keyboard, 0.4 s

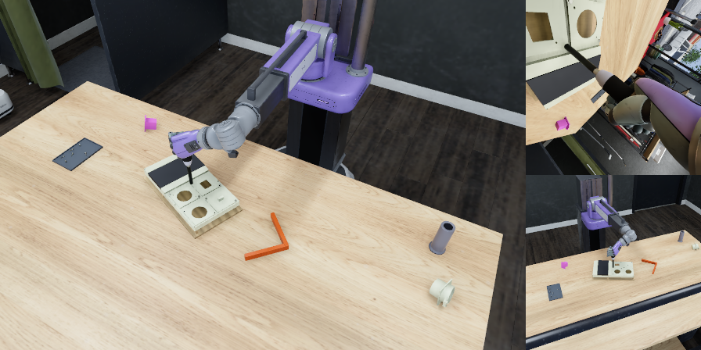R -251 835 981, -46 29 84, -77 34 -54, 0, tips 36 65 102, 19 32 73, 5 29 74, -8 26 70, -18 29 65. Base. Camera 1021, 1 71 71, 100 -1 0

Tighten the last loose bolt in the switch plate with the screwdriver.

> little 0 0 -1
